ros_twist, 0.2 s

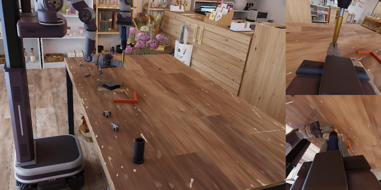R 505 -60 1069, 0 0 -100, 86 -50 0, 33. L 497 -56 883, 87 -49 -10, -49 -87 0, 3. Base. Camera -36 -1694 1426, 36 84 -40, 93 -36 7

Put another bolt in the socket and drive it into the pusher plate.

right_twist: {linear: {x: 0.001, y: 0.002, z: -0.015}, angular: {x: 0.00, y: 0.00, z: 0.00}}
right_gripper: {position: 0.022}
left_twist: {linear: {x: 0.000, y: 0.000, z: 0.000}, angular: {x: 0.00, y: 0.00, z: 0.00}}
left_gripper: {position: 0.000}
cmd_vel: {linear: {x: 0.000, y: 0.000}, angular: {z: 0.00}}
